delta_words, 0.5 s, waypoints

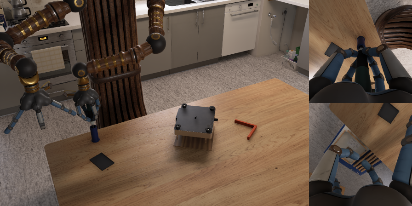R -535 773 1132, 0 100 0, 43 1 -90, 16, tips 0 -18 163, 146 0 157, 0 17 163, -144 0 160. L -388 914 1396, 2 100 0, -65 1 76, 21, tips 0 20 177, 13 -9 176, -14 -21 177, -25 13 176. Base. Camera 1832, -2 51 86, 100 4 0

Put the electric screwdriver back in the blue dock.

R right 0 tipaway 0 open 1t500501500i500500500m500500500r497500497 L down 11 tipaway 0 close 15t501479487i471508478m511535476r530489482 B500500500
